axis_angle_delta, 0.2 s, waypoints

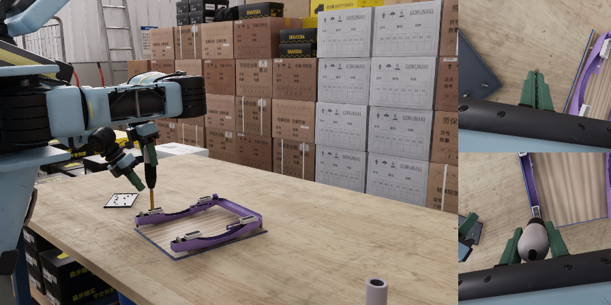R 476 8 209, 20 -3 -98, -15 -99 0, 35. L 540 182 75, 45 -32 -84, 2 -93 36, 2. Base. Camera -234 -1089 514, 67 71 -22, 72 -69 -2

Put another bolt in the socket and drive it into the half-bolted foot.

right position: 0.0 -0.1 -0.4; rotation: 0.58 -0.81 -0.08 0.2; gripper: 0.0
left position: -0.1 -1.7 0.7; rotation: -0.03 -0.90 -0.43 9.4; gripper: 0.0
base: 0.0 0.0 0.0
